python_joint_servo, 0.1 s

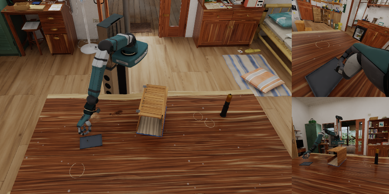R joints 85 65 81 -15 42, 155 -713 63, 42 -27 -86, -46 -89 5, 0, tips 17 42 106, 19 53 107, 6 44 66. Torso joints 666. Base. Camera 928 -1337 1282, -34 64 -69, 88 48 1
arm.servo_j([1.486, 1.126, 1.419, -0.256, 0.726])
arm.gripper.move(0.000)
arm.move_thumb(0.017, 0.042, 0.106)
arm.move_index(0.019, 0.053, 0.107)
arm.move_middle(0.006, 0.044, 0.066)
torso.move(0.666)
base.move(0.000, 0.000, 0.000)

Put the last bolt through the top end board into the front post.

arm.servo_j([1.486, 1.127, 1.410, -0.243, 0.699])
arm.move_thumb(0.019, 0.052, 0.099)
arm.move_index(0.021, 0.043, 0.102)
